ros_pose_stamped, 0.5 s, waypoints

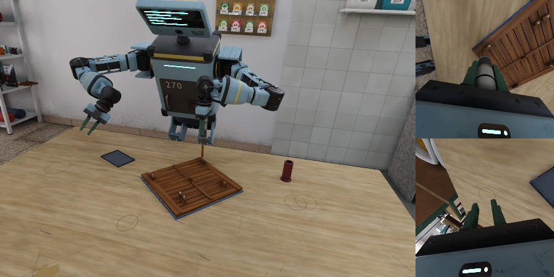R 492 -352 135, 46 -45 -77, -24 77 -59, 28. L 409 202 182, 0 0 -100, 100 -1 0, 31. Base. Camera 1493 474 646, -89 -20 -41, -24 97 4
right_pose: {position: {x: 0.4918, y: -0.3519, z: 0.1350}, orientation: {x: -0.187, y: 0.921, z: -0.283, w: 0.190}}
right_gripper: {position: 0.0278}
left_pose: {position: {x: 0.4086, y: 0.2023, z: 0.1821}, orientation: {x: 0.711, y: 0.704, z: -0.001, w: 0.001}}
left_gripper: {position: 0.0308}
base: {forward: 0.0000, left: 0.0000, turn_left: 0.000}

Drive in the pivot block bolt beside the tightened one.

right_pose: {position: {x: 0.4916, y: -0.3520, z: 0.1352}, orientation: {x: -0.187, y: 0.921, z: -0.283, w: 0.190}}
left_pose: {position: {x: 0.4084, y: 0.2021, z: 0.1830}, orientation: {x: 0.711, y: 0.703, z: -0.001, w: 0.001}}
left_gripper: {position: 0.0000}
